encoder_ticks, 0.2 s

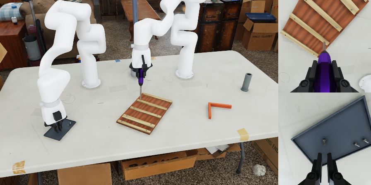R joints -2 22 -18 123 11 36 123, 522 -501 46, 0 0 -100, -48 88 0, 10. L joints 24 -1 30 122 -1 57 54, 336 -43 202, 3 -1 -100, 0 -100 1, 27. Camera 1471 -266 861, -81 15 -56, 18 98 0
2023,2293,1840,3451,2177,2461,3449,10,2322,2040,2386,3442,2038,2692,2668,27

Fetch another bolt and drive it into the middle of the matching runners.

2023,2293,1840,3451,2176,2461,3449,10,2322,2042,2386,3442,2036,2692,2668,2
